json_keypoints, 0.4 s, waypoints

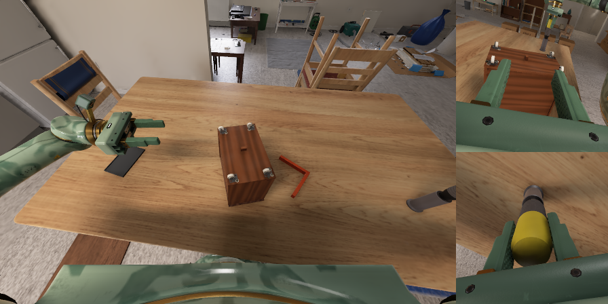R 324 -678 191, 8 6 -99, 61 -79 0, 37. L 432 186 272, 4 -100 -2, -100 -4 0, 50. Base. Head 0 54. Camera 156 0 563, 59 0 -81, 0 -100 0
{"right": {"points": [314.5, -685.7, 310.8, 306.9, -655.9, 191.4, 341.6, -701.1, 191.4]}, "left": {"points": [426.9, 305.7, 274.8, 396.6, 184.4, 272.1, 467.0, 187.2, 272.1]}, "base": [0.0, 0.0, 0.000], "head": [0.000, 0.941]}

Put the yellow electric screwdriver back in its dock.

{"right": {"points": [314.1, -685.4, 311.2, 298.2, -645.8, 191.4, 349.2, -712.5, 192.0]}, "left": {"points": [427.1, 305.8, 274.5, 396.8, 184.5, 271.7, 467.2, 187.3, 271.8]}, "base": [-0.1, 0.0, 0.000], "head": [0.000, 0.939]}
